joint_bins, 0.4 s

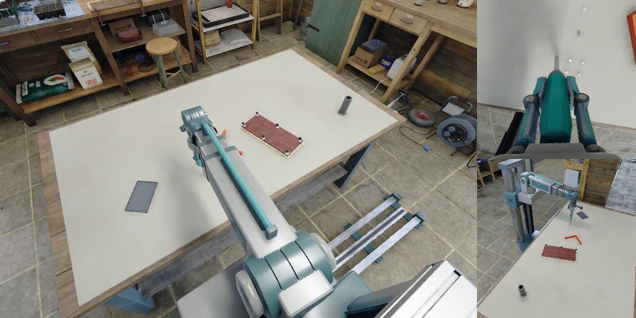R joints 6 85 42 42 1 -85 -21, 588 -55 138, -1 1 -100, 25 -97 -1, 28. Torso joints 680. Base. Camera 17 130 902, 51 -33 -79, -54 -84 0

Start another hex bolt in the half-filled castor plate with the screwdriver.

128 129 128 128 128 127 128 0 128 128 128 128
